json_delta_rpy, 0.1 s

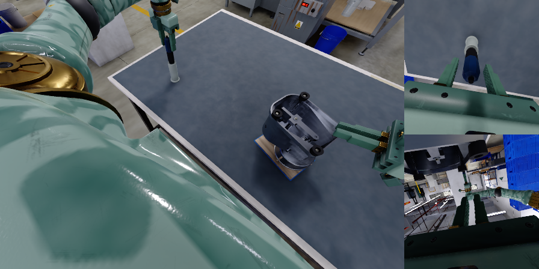R 468 -79 1036, -9 97 -24, -100 -10 0, 12. L 491 583 951, -1 1 -100, 1 -100 -1, 50. Base. Head 43 62. Camera 114 43 1353, 34 31 -89, 68 -74 0

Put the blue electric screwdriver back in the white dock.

{"right": {"position": {"x": 0.2, "y": 0.1, "z": 13.5}}, "left": {"position": {"x": 0.2, "y": 0.3, "z": 17.5}}}
